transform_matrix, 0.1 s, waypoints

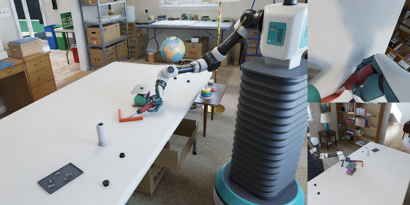R 569 -429 46, 93 -12 -33, -10 81 -57, 23, tips 14 31 124, 24 68 125, 6 69 125, -10 43 56, -22 42 51. Base. Camera 1283 646 682, -52 -74 -43, -80 59 -4
matrix: -0.342 -0.096 0.935 0.569 -0.569 0.813 -0.125 -0.429 -0.748 -0.574 -0.333 0.046; gripper: 0.023; thumb: 0.014 0.031 0.124; index: 0.024 0.068 0.125; middle: 0.006 0.069 0.125; ring: -0.010 0.043 0.056; little: -0.022 0.042 0.051
base: 0.000 0.000 0.000

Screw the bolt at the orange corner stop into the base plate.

matrix: -0.343 -0.091 0.935 0.574 -0.564 0.816 -0.127 -0.429 -0.751 -0.571 -0.331 0.046; gripper: 0.008; thumb: 0.016 0.049 0.118; index: 0.023 0.060 0.123; middle: 0.007 0.059 0.121; ring: -0.010 0.042 0.056; little: -0.021 0.042 0.051
